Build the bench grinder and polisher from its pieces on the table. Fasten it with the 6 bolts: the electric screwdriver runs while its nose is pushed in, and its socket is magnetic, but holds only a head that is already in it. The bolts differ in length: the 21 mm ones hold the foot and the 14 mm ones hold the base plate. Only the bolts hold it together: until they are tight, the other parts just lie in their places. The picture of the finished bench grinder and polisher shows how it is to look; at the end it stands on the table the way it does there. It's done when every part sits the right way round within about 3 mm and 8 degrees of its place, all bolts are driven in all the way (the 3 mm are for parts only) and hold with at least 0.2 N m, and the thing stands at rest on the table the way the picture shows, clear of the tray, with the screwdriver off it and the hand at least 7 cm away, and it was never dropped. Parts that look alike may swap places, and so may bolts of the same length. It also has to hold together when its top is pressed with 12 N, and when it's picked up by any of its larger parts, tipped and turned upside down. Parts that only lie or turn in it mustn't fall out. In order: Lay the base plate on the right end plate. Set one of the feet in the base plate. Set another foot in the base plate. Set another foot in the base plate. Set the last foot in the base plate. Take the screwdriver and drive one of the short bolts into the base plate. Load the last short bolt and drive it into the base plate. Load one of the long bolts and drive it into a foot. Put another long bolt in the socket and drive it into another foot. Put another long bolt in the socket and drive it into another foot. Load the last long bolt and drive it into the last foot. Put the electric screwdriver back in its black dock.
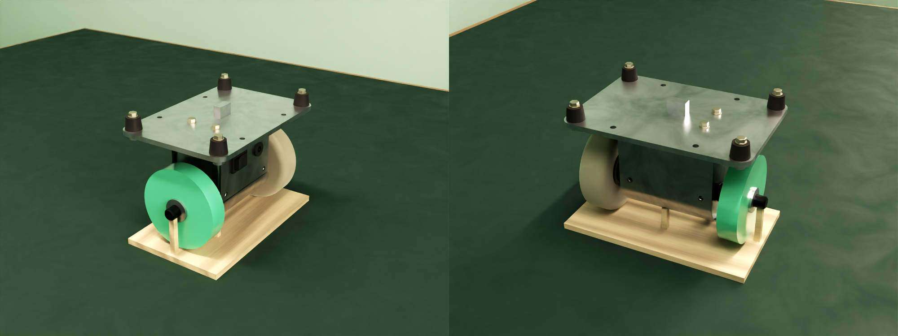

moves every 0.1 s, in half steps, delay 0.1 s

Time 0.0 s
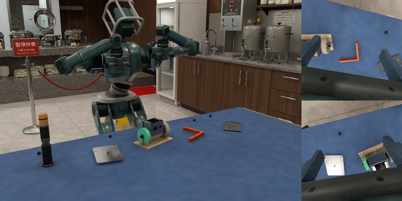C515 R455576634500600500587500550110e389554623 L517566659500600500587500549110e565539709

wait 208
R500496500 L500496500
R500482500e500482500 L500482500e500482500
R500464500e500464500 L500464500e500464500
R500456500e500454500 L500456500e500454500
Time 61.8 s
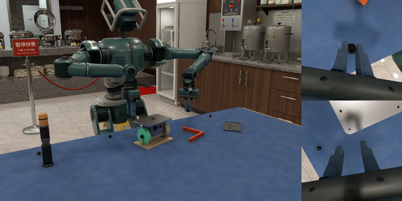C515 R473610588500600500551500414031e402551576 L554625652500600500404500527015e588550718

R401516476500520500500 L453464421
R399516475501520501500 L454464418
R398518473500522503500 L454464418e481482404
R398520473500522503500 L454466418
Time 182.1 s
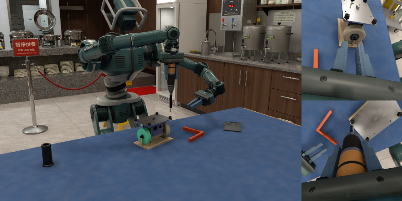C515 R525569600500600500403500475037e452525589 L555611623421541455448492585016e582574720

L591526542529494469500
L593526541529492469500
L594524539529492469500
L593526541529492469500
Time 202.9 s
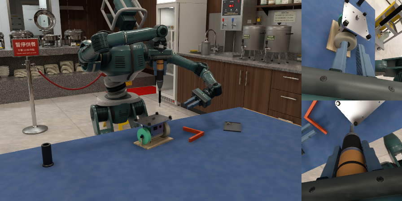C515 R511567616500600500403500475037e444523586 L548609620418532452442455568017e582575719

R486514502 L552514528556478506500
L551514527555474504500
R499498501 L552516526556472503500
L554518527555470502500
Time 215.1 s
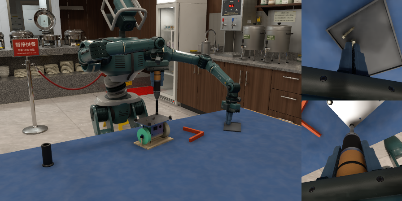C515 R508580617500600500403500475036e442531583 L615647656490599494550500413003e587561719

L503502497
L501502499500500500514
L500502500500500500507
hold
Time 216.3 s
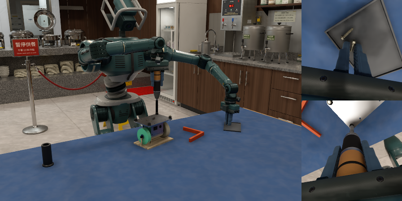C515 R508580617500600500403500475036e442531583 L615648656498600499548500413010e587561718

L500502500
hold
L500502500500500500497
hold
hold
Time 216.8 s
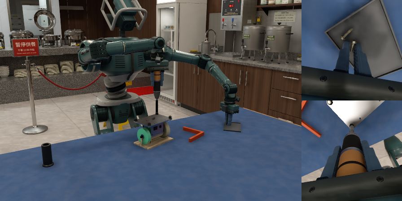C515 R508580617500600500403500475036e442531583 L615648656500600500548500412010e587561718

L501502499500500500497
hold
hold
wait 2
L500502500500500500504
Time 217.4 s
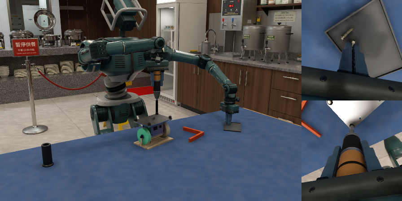C515 R508580617500600500403500475036e442531583 L615648656500600500548500412003e587561718

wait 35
R500508500 L500496497
R500504500 L500490494499504501500
R500500500 L501482486496510504500
R500496500 L498476477493518507500
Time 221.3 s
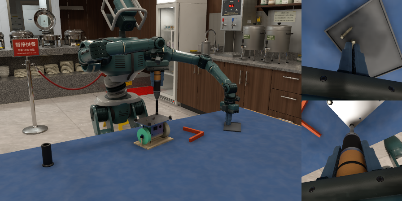C515 R508580617500600500403500475036e442531583 L615647655499600499547500412003e587561718

R500486500 L495468464488528508500
R501476499 L488462457484538512500
R509458498 L479460452479546513500
R519448497 L473462449475550511500
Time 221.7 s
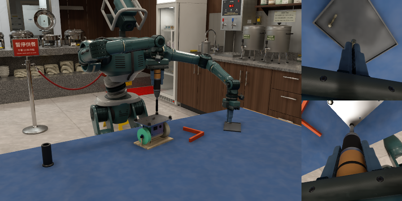C515 R509577617500600500403500475036e442530583 L614640648492599491528494404003e587560717

R534442493 L465464448474550510500
R546438488 L457466449471550510500
R556442485 L450466450468550507500
R563452484 L447468453467550505500
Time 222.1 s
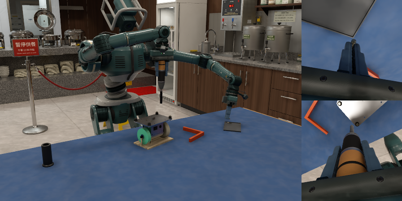C515 R515565615499600500403499475036e447524587 L606632637478595477491475404003e587560715

R559468485 L444468456466550504500
R547482487 L444468459464548502500
R533494489 L443466460463546501500
R522502494 L441468461462544499500
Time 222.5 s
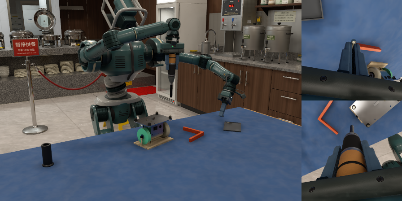C515 R528558612499600500403499474036e457520595 L594625627465587464459452423003e587561715

R511504498 L440470463458542498500
L437470465456542496500
L437472468456540493500
L436474471456538493500
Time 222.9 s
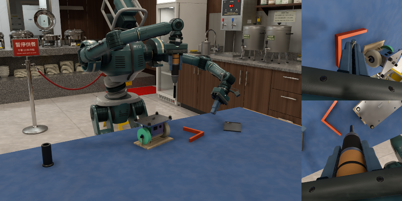C515 R531558611500600500403500475036e459521597 L581618618453574452437434459003e586564716

L433476474454536493500
L432476475451534490500
L432476475450530489500
L433476476450528489500
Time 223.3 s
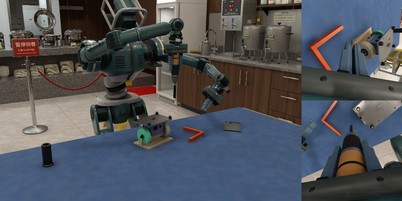C515 R531558611500600500403500475036e459521597 L567612612443560443427432502003e585568717

L432478483448528487500
L430480488448526487500e490524504
L430484493447522486500
L431488498446520484500
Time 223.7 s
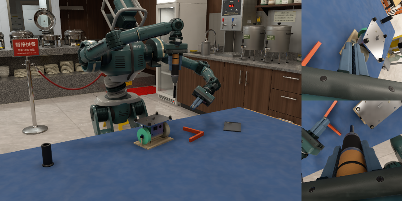C515 R531558611500600500403500475036e459521597 L552607608436542436425448541003e583573718

L435494505446518484500
L437498511448514484500
L448502514455510486500
L462506515464508489500
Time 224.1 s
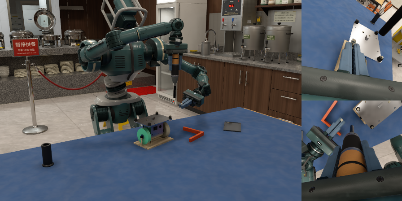C515 R531558611500600500403500475036e459521597 L537605608431523431427480566003e579582721

L474506513475506493500
L484506509483504496500
L493504507492502497500
hold
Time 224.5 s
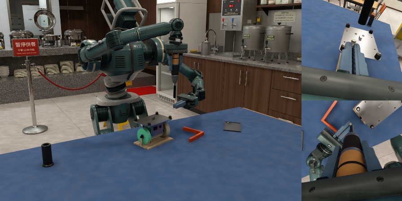C515 R531558611500600500403500475036e459521597 L531607611429513430430499571003e574589724

hold
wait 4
R500498500
R501504501
R501514501
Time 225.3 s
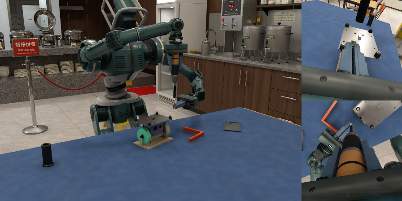C515 R531558611500600500403500475036e459521597 L531607611429513430430500571003e574589724

R501522501
R501524501
R501522501
R501518501
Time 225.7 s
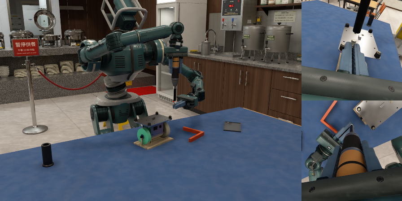C515 R531563611500600500403500474036e460523596 L531607611429513430430500571003e574589724

R500514500 L500498500
R500510500
R500508500
R499508501
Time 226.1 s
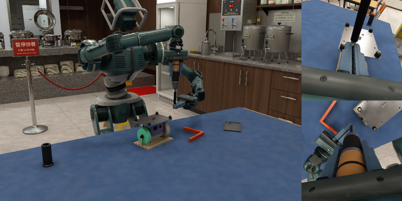C515 R532567611500600500403500475036e459525595 L531607611430513430430500571003e574589724

R499508501
R499508501
hold
hold
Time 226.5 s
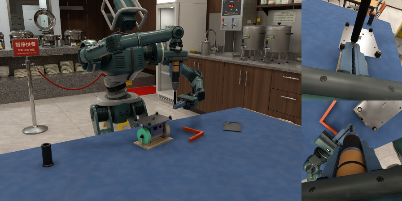C515 R531568612500600500403500475036e459525595 L531607611429513430430500571003e574589724

R501504501
hold
hold
hold
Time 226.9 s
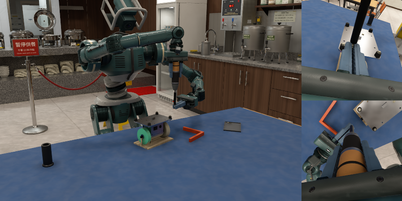C515 R532568612499600500403499475036e460525595 L531607611429513430430500571003e574589724

hold
hold
L499498499499500501514
L497498500499500501511
L499498501
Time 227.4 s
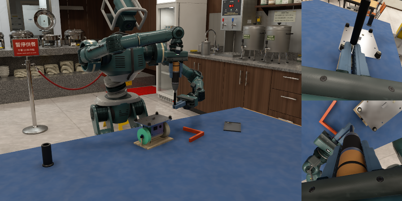C515 R532568612499600500403499475036e460525595 L531607611430513430430500571009e574589724

hold
hold
hold
R499492501
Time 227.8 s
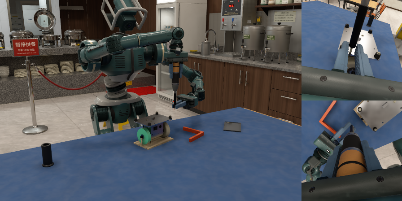C515 R532569612500600500403500475036e460526595 L531606611429512430430500571013e574589724

R500488500 L503502503
R497484497 L505500506
R492480491 L515500511500500497500
R484476482 L523500517502502493500
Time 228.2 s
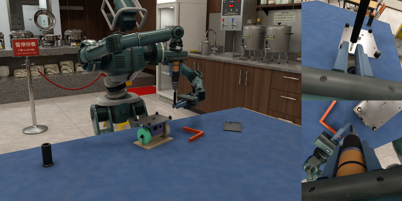C515 R531567611500600500403500475036e459525595 L532607612429512430430500571013e574589725

R471474470 L537502529502502485500
R459476457 L552504537506504476503
R447482440 L566510543508506466500
R436488428 L580516547509508459500
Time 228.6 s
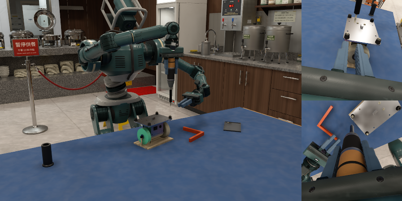C515 R524562603500600500403500474036e453523591 L541607619431525432432507573016e577582729

R432496424 L589522552511510455500
R432506427e425496470 L595526552513512451500
R434516433 L598530552514516450500
R440520439 L599532551515518451500
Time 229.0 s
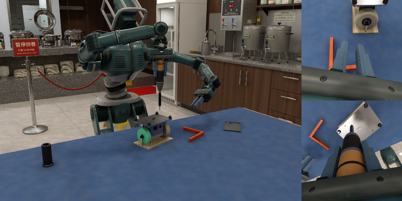C515 R509563587500600500403500475036e438523583 L561613631439554441444523579016e581568735

R451524448 L601534550515520451500
R461524457 L599534551517520453500
R476520470 L598534552519522456500
R487516482 L596534551521524457500
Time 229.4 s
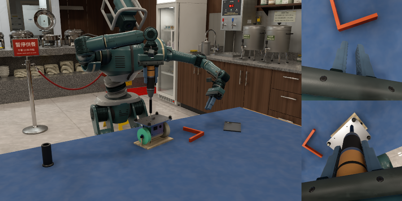C515 R499568576500600500403500475036e426526579 L583620642456579458466529590016e582562735

R495508491 L595538549521526457500
L596544548524526457500
L591548545523526460500
L583550539525526465500
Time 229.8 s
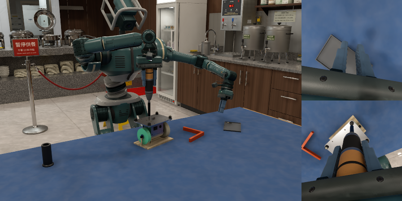C515 R498570574500600500403500475036e424528578 L604629653478595479492519598016e583563732

L568548534521524470500
L551542527518520476500
L534532517514514482500
L521524508509508489500
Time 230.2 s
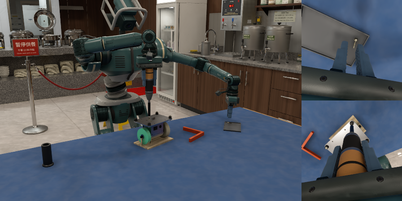C515 R498570574500600500403500475036e425528578 L618638660496600497511504599016e583567727

L510512505505504493500
hold
L500500500
hold
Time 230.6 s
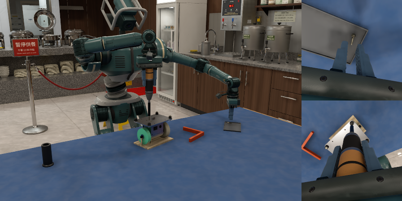C515 R498570574500600500403500475036e425528578 L620640661500600500514500599016e583569725

hold
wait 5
L500500500500500500494
R500500500 L500506500
R500504500 L499512501
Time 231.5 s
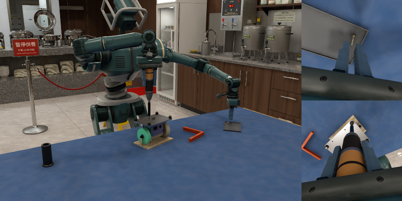C515 R498570574500600500403500475036e425528578 L620641661500600500514500599010e583569725

R500508500 L500522503
R500512500 L500528503
R500510500 L500526503
R500508500 L500520500
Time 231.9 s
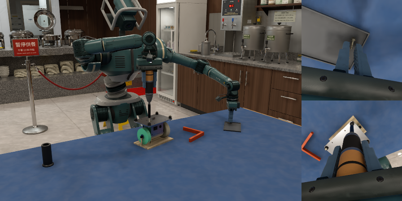C515 R498573574500600500403500474036e424529578 L620646662500600500514500599010e583571724

R500504500 L500512500
R500502500 L500506500
R499500501
hold
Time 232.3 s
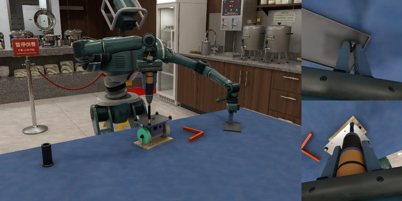C515 R498574574500600500403500474036e424530578 L620648662500600500514500599010e583572724

R500498500
L500502500500500500497
hold
L500502500500500500497
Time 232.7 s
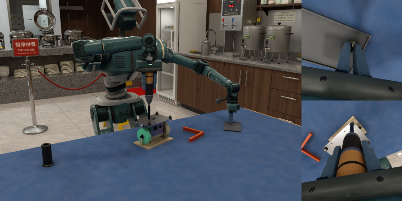C515 R498575574500600500403500475036e424530578 L620648662500600500514500599005e583572724

hold
hold
hold
L500502500500500500497
hold
